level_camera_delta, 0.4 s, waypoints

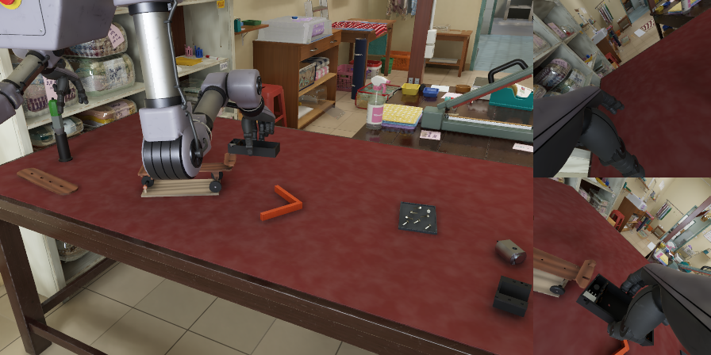R -38 455 1158, 0 100 -1, 26 1 97, 45, tips 15 17 124, 23 76 125, 5 76 125, -12 43 56, -28 40 51. L -606 391 1362, 0 100 0, -25 0 -97, 96, tips 15 10 124, 25 -101 126, 5 -103 125, -11 -40 66, -27 -38 59. Base. Camera 1391, 0 43 90, 100 1 0

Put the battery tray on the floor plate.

R500501500500500500486t501522496i499489498m500489497r500500500l500500500 L500500500500500501500t500500500i500499500m500500500r500500500l500500498 B521552617
